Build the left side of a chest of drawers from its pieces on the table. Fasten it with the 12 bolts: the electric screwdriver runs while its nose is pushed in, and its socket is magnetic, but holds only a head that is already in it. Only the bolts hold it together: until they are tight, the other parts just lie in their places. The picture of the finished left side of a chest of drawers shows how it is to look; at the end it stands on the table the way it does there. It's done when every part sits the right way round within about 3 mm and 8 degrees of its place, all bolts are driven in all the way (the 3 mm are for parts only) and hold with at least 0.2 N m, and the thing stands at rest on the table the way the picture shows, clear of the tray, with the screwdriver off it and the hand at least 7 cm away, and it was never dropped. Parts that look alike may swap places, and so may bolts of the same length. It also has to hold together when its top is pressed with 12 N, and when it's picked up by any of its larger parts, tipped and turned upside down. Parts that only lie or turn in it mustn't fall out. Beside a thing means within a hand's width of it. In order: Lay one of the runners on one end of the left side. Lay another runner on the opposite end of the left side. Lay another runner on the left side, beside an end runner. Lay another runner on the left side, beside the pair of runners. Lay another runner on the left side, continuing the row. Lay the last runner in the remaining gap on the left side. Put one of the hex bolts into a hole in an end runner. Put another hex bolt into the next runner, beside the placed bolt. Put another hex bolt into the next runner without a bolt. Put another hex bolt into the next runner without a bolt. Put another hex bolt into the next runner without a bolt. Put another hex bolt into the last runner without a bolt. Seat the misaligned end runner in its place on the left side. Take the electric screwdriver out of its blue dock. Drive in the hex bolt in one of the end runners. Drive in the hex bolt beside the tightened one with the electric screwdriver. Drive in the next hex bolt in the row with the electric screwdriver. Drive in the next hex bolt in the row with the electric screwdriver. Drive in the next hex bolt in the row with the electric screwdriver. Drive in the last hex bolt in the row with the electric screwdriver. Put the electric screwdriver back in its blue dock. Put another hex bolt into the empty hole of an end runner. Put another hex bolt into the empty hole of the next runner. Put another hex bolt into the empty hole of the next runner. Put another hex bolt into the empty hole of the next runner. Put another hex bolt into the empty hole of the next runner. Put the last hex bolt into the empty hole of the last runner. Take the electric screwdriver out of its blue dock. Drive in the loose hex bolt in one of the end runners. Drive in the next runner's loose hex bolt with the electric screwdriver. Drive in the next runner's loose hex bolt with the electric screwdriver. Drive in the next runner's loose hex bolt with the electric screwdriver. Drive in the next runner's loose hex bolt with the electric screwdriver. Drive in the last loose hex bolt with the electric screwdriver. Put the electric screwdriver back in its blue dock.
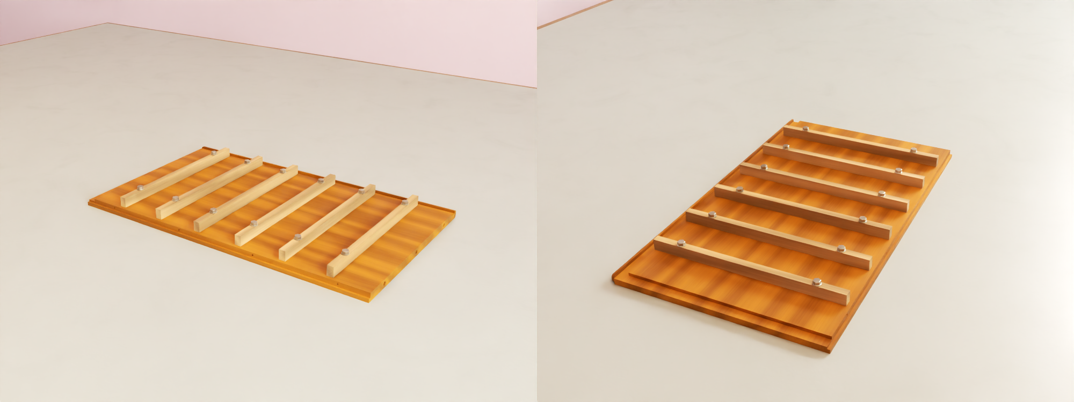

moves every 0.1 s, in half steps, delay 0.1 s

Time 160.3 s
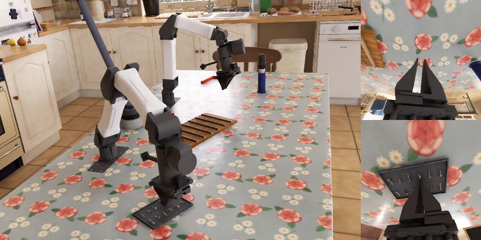C523 R474657469503600497573500568002 L542640669518598489568496573014

R541446538506502487500 L535524424503528475500
R555460564511502485500 L533524416502528473500
R566472586519502482500 L528524407502528471500
R567478600523504482500 L522522403499528470503
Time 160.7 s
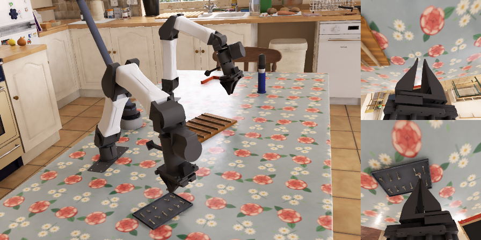C523 R483651479511599504573489567002 L548643653533593485577483561014

R563482611526504485500 L514518400497528471500
R560480614530506488500 L507514398496528469495
R556476615531504490500 L500508397495526470500
R551472618531504492500 L491506396493526472500
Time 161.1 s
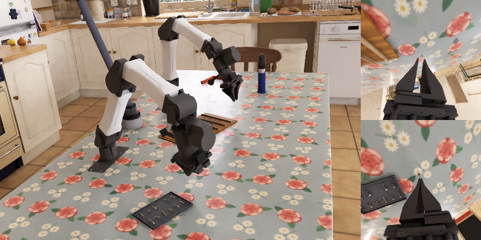C523 R495649498520596522573471562002 L550644634547584474582469548012

R545468620531504492500 L483502393492524473500
R538466618532506494500 L473500393492524473500
R533464616533506496500 L464500394490524474500
R528464616533504498500 L457500397488524475500
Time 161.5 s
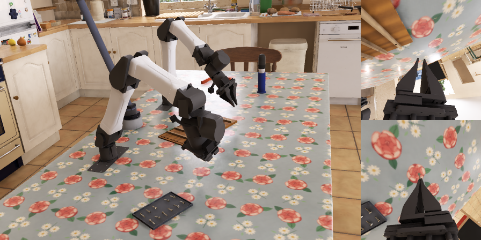C523 R503645520524588540572456553002 L546642614556573460582458538012

R523462613535502501500 L448496402486522475500
R515460610534502504500 L443492404485522478500
R510456608534504504500 L437488405483522479500
R505456610535504506500 L431488407483522479500
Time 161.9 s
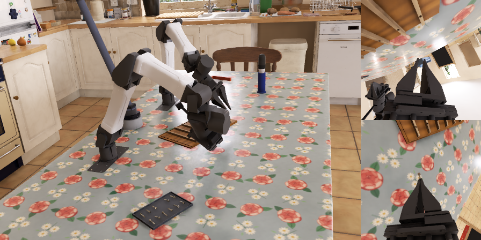C523 R507639540524578558574447542002 L535639595559559444580450532012

R502456604533502508500 L421488415481520479500
R501458594531500507500 L415488422480520482500
R498462576524500508500 L409488428481520484500
R495468558519502505500 L407488433479518485500
